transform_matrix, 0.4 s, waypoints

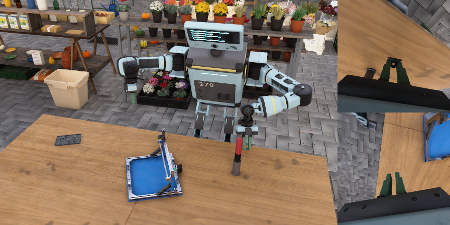R 494 -402 261, -2 0 -100, 90 43 -2, 11. L 483 253 50, 40 13 -91, -29 96 0, 17. Base. Camera 1998 261 1190, -81 -25 -53, -28 96 -2
right matrix: -0.427 0.904 -0.018 0.494 0.904 0.427 -0.002 -0.402 0.006 -0.017 -1.000 0.261; gripper: 0.011
left matrix: -0.868 -0.290 0.404 0.483 -0.261 0.957 0.127 0.253 -0.423 0.004 -0.906 0.050; gripper: 0.017
base: 0.000 0.000 0.000

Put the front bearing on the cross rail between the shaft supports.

right matrix: -0.427 0.904 -0.018 0.495 0.904 0.427 -0.003 -0.402 0.005 -0.018 -1.000 0.261
left matrix: -0.523 -0.292 0.801 0.462 -0.159 0.957 0.244 0.251 -0.838 0.000 -0.546 0.050; gripper: 0.000
base: 0.001 0.000 0.000
